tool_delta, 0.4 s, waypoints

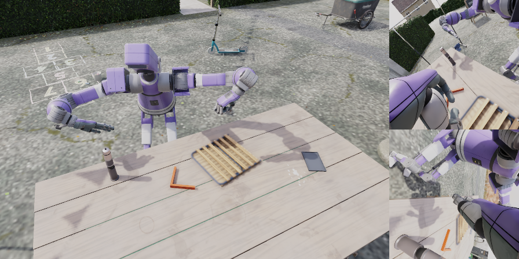R -516 855 933, 54 64 -54, 58 18 79, 30, tips 56 104 74, 27 143 97, 5 154 102, -18 145 98. L 140 749 1013, 0 100 0, 96 0 27, 5, tips 18 -33 106, 18 -61 108, 6 -44 75, -10 -40 66. Base. Camera 1063, -1 64 76, 100 1 0

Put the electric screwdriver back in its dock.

done
